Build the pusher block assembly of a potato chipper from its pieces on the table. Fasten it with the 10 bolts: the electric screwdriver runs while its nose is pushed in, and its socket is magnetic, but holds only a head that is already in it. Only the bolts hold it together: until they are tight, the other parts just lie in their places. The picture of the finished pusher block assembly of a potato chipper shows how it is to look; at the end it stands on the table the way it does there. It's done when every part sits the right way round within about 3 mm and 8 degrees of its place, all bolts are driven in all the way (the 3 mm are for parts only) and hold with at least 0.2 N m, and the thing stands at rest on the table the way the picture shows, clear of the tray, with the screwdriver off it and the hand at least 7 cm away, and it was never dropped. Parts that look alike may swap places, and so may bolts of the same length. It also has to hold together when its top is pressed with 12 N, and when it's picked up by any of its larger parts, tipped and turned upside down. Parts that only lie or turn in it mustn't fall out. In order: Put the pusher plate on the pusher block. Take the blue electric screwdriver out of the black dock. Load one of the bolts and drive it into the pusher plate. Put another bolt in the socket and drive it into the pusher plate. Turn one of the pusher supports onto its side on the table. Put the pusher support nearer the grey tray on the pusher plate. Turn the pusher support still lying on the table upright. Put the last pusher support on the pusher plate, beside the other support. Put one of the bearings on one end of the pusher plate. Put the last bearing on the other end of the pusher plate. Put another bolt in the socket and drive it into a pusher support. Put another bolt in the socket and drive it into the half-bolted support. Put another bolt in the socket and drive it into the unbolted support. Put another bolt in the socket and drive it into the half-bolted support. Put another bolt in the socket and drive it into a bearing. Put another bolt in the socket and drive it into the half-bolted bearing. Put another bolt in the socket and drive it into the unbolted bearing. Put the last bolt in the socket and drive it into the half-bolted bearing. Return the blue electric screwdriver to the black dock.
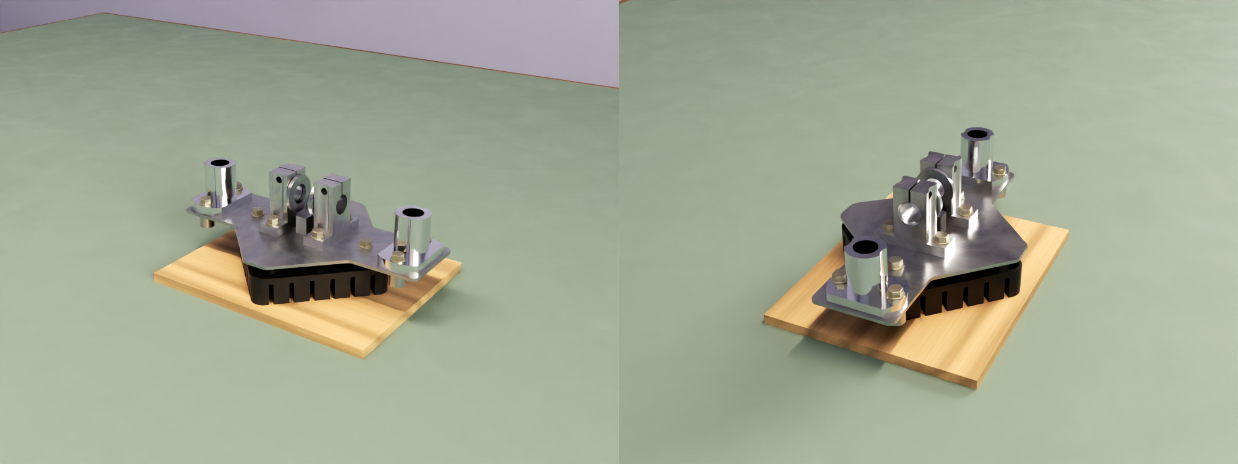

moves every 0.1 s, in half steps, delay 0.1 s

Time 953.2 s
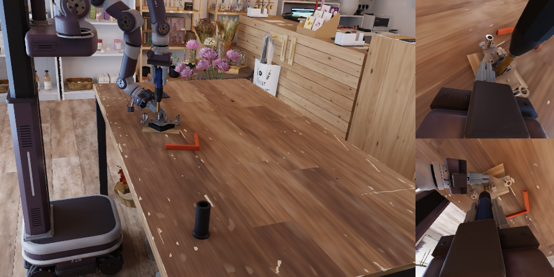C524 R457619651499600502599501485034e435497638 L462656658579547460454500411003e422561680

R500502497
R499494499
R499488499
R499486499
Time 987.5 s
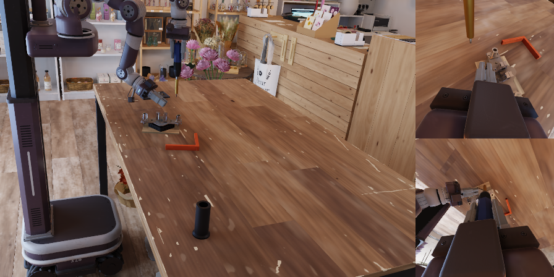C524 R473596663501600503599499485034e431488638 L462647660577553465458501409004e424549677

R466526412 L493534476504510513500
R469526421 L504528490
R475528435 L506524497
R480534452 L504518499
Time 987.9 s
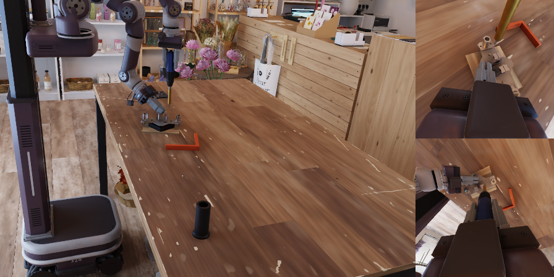C524 R467602646501600503599500485034e431487630 L462654656573558463454500411004e423552676

R486540472 L500514500
R492542491 L500510500
R496534501 L499508501
R496522501
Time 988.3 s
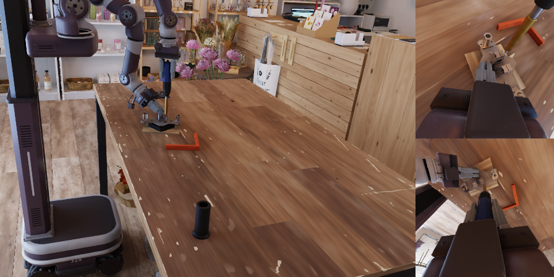C524 R466611643500600502599500485034e435492630 L463656656573557463454500411004e423555676

R497508500 L494506503
R500500500
hold
R499496501
hold
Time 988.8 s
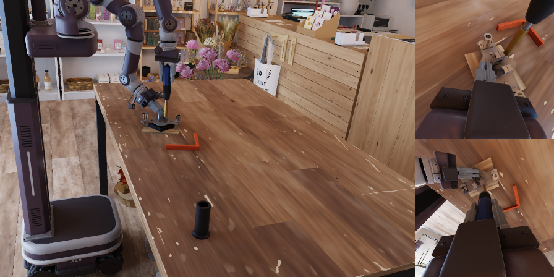C524 R466613643500600502599500485034e436493631 L463656656573557463454500411004e423555677

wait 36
R497498503
R497498506
R499500507
R499502507
R497504506
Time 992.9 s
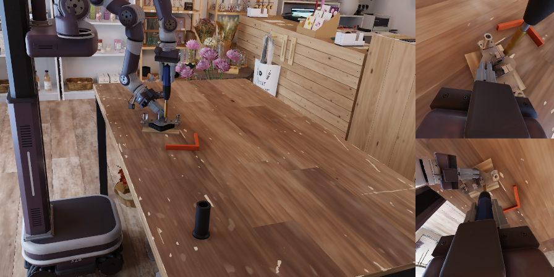C524 R466614644500600502599500485034e437494632 L463656656573557463454500411004e423555677

R496504504
R497504503
R497506503
R499508501 L496506501
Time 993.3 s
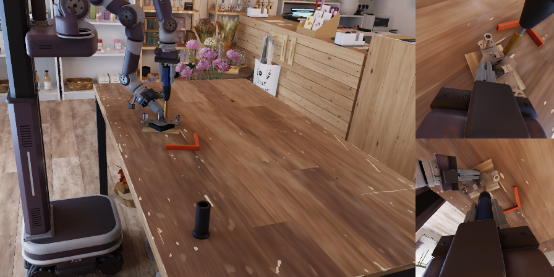C524 R466615644501600502599500485034e437495632 L463656656573557463454500411004e423555677

R499508501
R499508499
R499502499
R497502500
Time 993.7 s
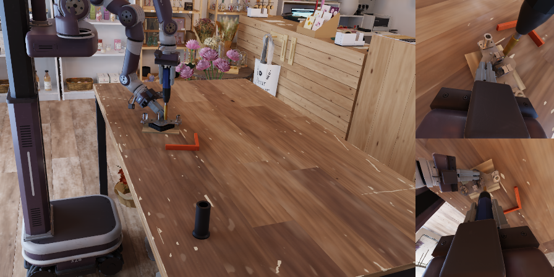C524 R466617644500600502599500485034e438496632 L463656656573557463454500411004e423555677

R497504500
hold
hold
hold
hold
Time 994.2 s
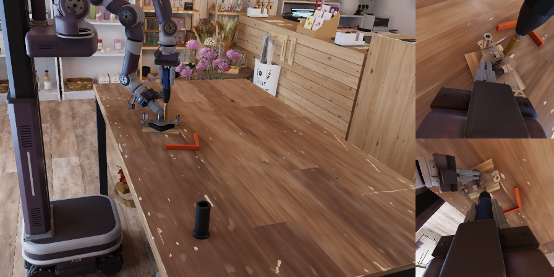C524 R466617644500600502599500485034e438497632 L463656656573557463454500411004e423555677

hold
R499504501
hold
R499506501
R499508501
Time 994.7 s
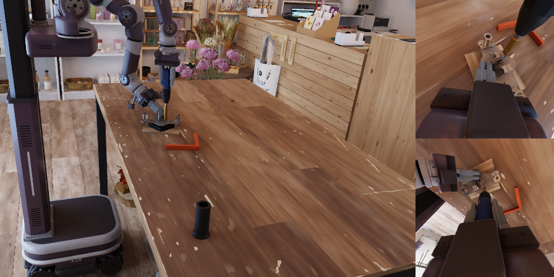C524 R466618644500600502599500485034e438497632 L463656656573557463454500411004e423555677

R499508501
R499508501
hold
hold
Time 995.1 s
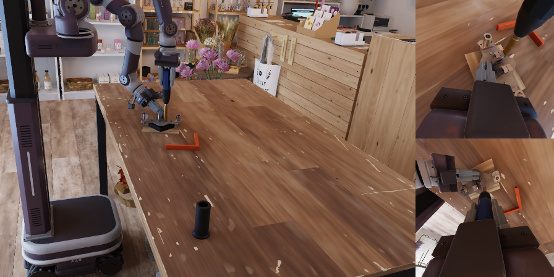C524 R466618644500600502599500484034e439497633 L463656656573557463454500411004e423555677

R499508501
hold
R499508501
hold
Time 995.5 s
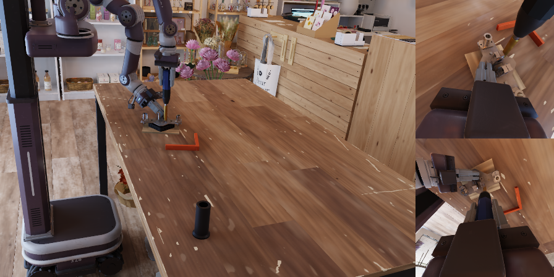C524 R466618644500600502599500485034e439498633 L463656656573557463454500411004e423555677

R499508501
hold
R499508501
hold
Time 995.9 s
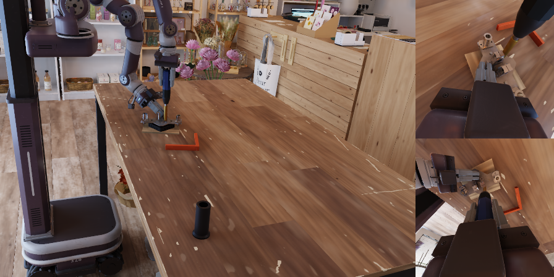C524 R466618644500600502599500484034e439498633 L463656656573557463454500411004e423555677

hold
R500508500
hold
hold
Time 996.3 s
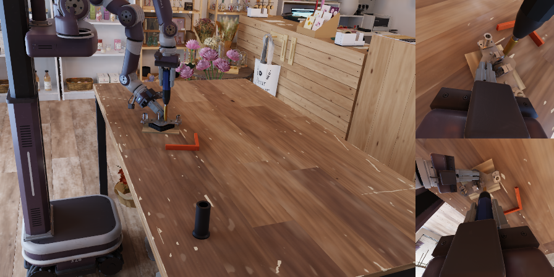C524 R466619644500600502599500485034e439498633 L463656656573557463454500411004e423555677

R497508500
hold
R500508500
R500508500
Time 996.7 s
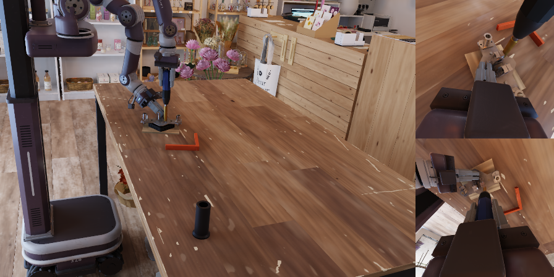C524 R466619644500600502599500485034e439498633 L463656656573557463454500411004e423555677

hold
hold
R499508501
hold
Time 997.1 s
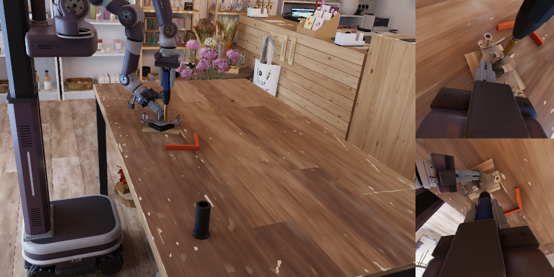C524 R466619644500600502599500485034e439498633 L463656656573557463454500411004e423555677

hold
R499508499
hold
R499508501
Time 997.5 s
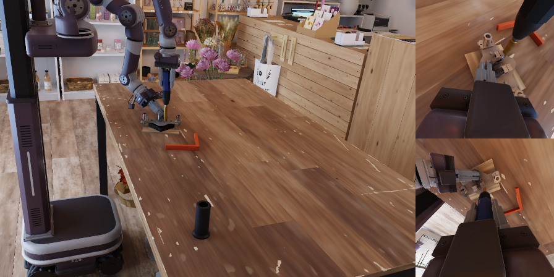C524 R466619644500600503599500485034e439498632 L462656656573557463454500411004e423555677

hold
hold
hold
hold
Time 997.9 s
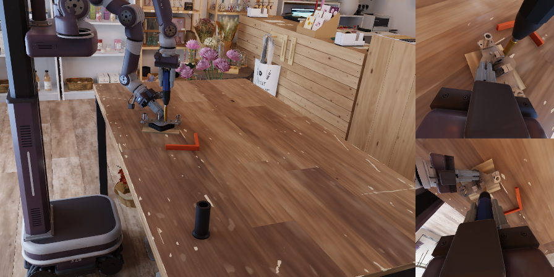C524 R466619644500600502599500485034e439498633 L462656656573557463454500411004e423555677

hold
hold
hold
hold
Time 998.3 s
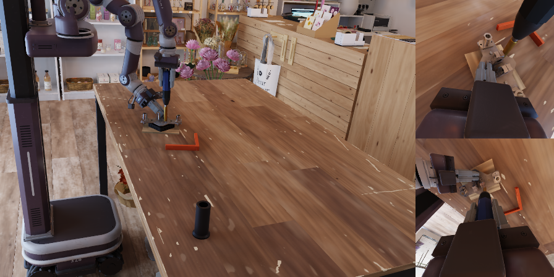C524 R466619644500600502599500485034e439498633 L462656656573557463454500411004e423555677

hold
R499506499
R499500499
R499494499
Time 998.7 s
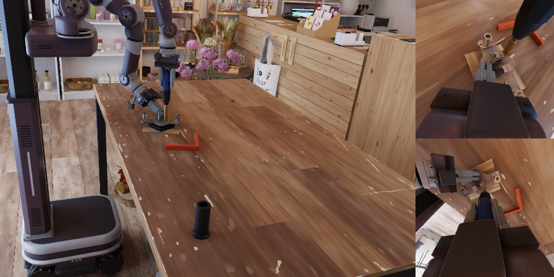C524 R466619644500600502599500484034e439498633 L463656656573557463454500411004e423555677

R497486500
R497484500
R499482501
R499486499
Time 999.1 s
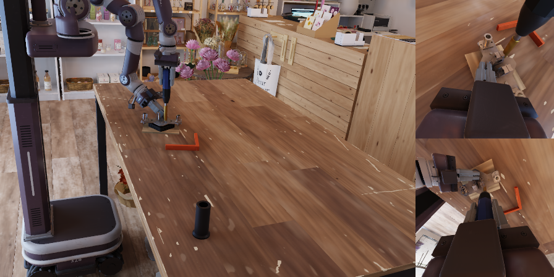C524 R466617644500600502599500485034e438496632 L463656656573557463454500411004e423555677

hold
R499494501
hold
R499496501
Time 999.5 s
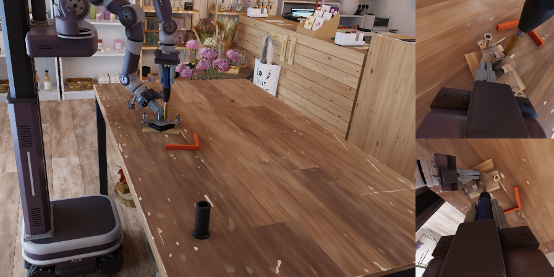C524 R466616644500600502599500485034e437495632 L463656656573557463454500411004e423555677

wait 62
R497492500 L494496503
R497484500 L490482504500500503506
R499468499 L489468511501498501500
R499454501 L483466523503496503500
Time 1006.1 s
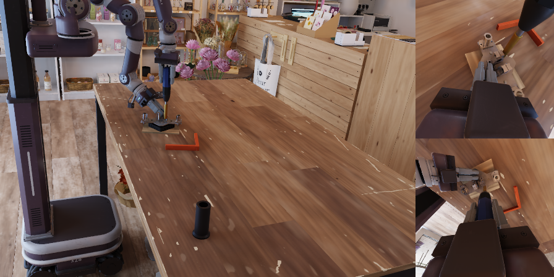C524 R466614644500600502599500485034e436493631 L462654657573558463454500411009e424551677

R503444514 L477470548506492506500
R507444530 L476478578511488509500
R513448547 L474486602516482513500
R514456562 L474494616517480517500e520468565
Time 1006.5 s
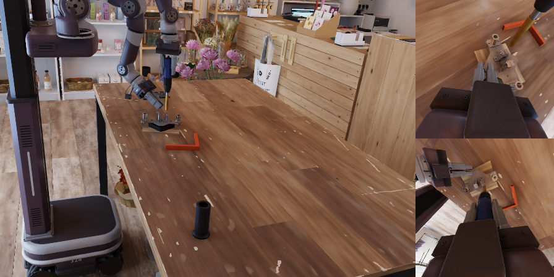C524 R467603647500600502599500484034e431487632 L457649669572564472461503408009e426543685

R518462572 L473498620518478518500
R521464578 L474498622518478518500
R521464578 L474498622517478520500
R524460578 L477496624517478520500
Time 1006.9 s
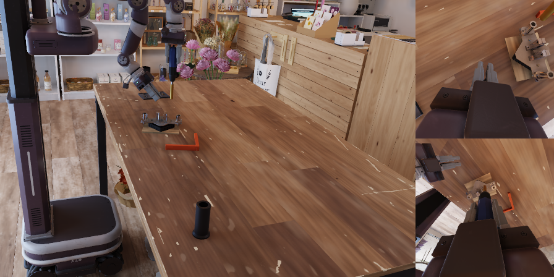C524 R472596663500600501599500484034e431486639 L452648694565575491474510404009e428536701

R524464569 L477498622516480521500
R521468561 L473498620514480523500
R515474547 L473498620513480524500
R510478533 L474500622510480524500
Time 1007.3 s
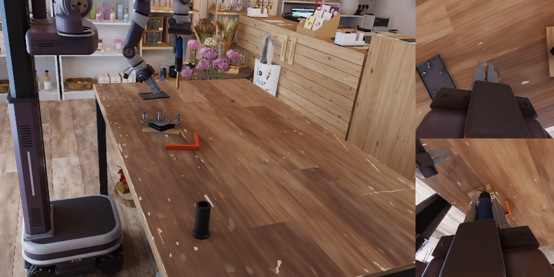C524 R477589677500600501599500484034e432488645 L447648719553585506485517402009e425530720

R503484520 L476502617507480524500
R501488513 L476502612506482525500
R499492507 L479502586504486521500
R497494503 L484502561501490516500
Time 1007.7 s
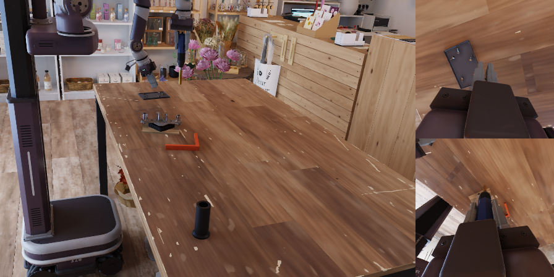C524 R478587681501600502599500484034e432489646 L442648743536592515495518402009e420526734

R497494500 L487508530494494523500
L487514507483498537500
L484516493476500547500
L486516491476500549500
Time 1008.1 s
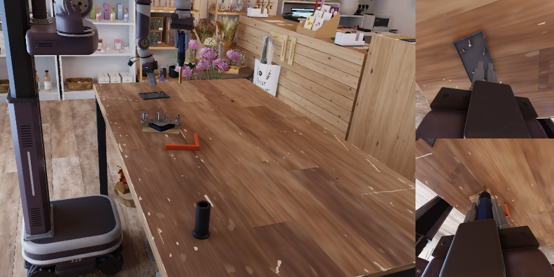C524 R478586682501600502599500484034e431489647 L439651748516598508495509401009e419526737

L489514494483500545500
L492512497494500537500
L489514500504502538500
L487514501507506547500
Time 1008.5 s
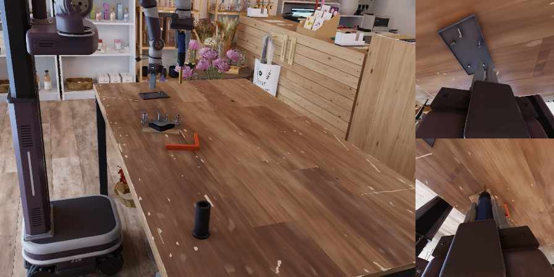C524 R478586682501600502599500484034e431489647 L437654747485599498494498400009e422534735

L487514501506506540500
L492514500506502523500
L493512499
hold
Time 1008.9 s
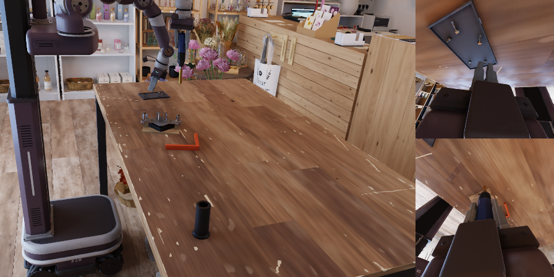C524 R478586682501600502599500484034e431489647 L435658747462593503492499400009e424544731

L499500499500502500500
hold
hold
hold
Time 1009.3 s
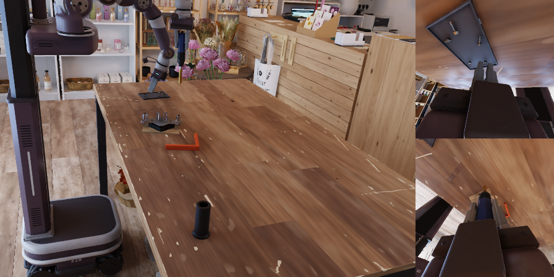C524 R478586682501600502599500484034e431489647 L435658747462592503491499400009e424545731

hold
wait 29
L493498499
L486500500500498500500
L476504499
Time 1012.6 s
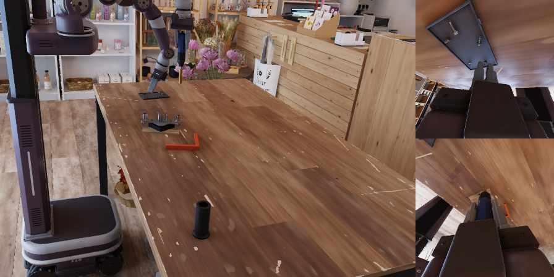C524 R478586682501600502599500484034e431489647 L435658747462593503491499400009e424545732

L467508499500498500500
L466514500
L470518501
L477520500500498500500
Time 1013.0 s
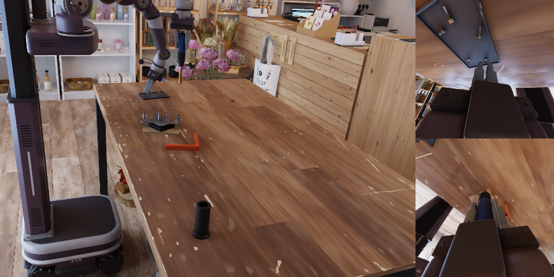C524 R478586682501600502599500484034e431489647 L429661747462593502492499400009e423545734

L489518500
L494514500
L494508500
L496502499
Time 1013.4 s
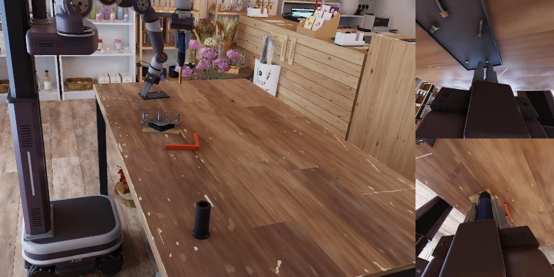C524 R478586682501600502599500484034e431489647 L426665748462592502493499400009e422548734

hold
L499498499
L500498500501500499503
L499498499501500499503
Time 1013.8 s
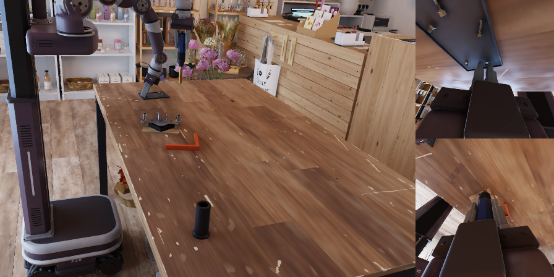C524 R478586682501600502599500484034e431489647 L426665748462593502493499400010e422548734

L497498500500500500495
hold
hold
hold
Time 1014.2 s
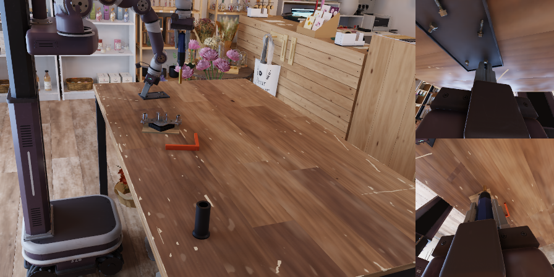C524 R478586682501600502599500484034e431489647 L426665748462593502493499400005e422548734

L500498497
L501498499500500494500
L503498500500500489500
L506500503499500482500
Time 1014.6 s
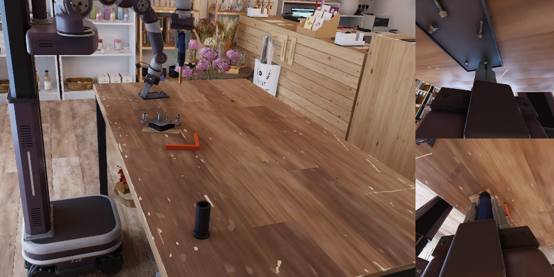C524 R478586682501600502599500484034e431489647 L427665748465594502493500400005e422547735

L507500504497500475500
L508500506497500472500
L508500503499500473500
L506500500499500482500
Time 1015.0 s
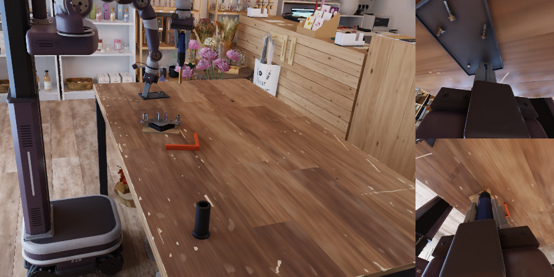C524 R478586682501600502599500484034e431489647 L428666749482598501493499400005e420543739

L503500500500500489500
L500500500
hold
hold
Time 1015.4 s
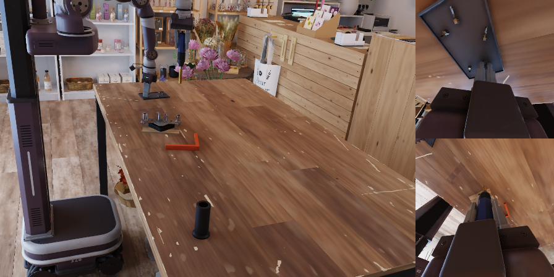C524 R478586682501600502599500484034e431489647 L429667750489599501493500400005e419542740

hold
hold
L499498499500500500495
hold
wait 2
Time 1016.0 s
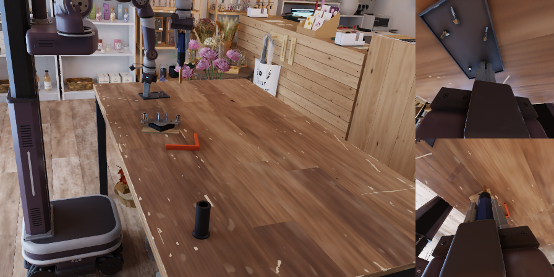C524 R478586682501600502599500484034e431489647 L429667750489599501493500400003e419542740

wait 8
L499492499
L499482496
L499474496499500499500
L499472496496500499500
L500468497493500499500
